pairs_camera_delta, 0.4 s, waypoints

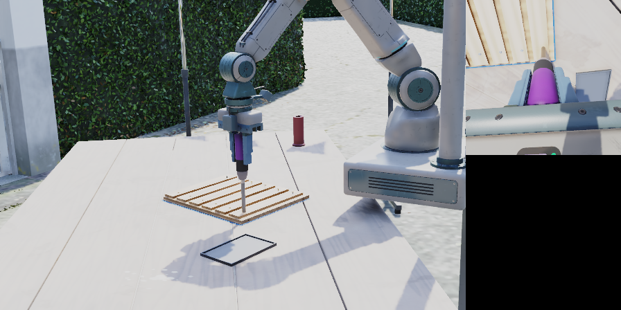R 22 8 1622, 5 97 26, 70 15 -70, 31. Base. Camera 574, -4 -97 -25

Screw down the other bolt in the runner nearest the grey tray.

position x=+2 y=-10 z=-2 rotation rx=-0.4 ry=-0.1 rz=+0.2 grip=-29 | base forward=+0 left=+0 turn_left=+0.0
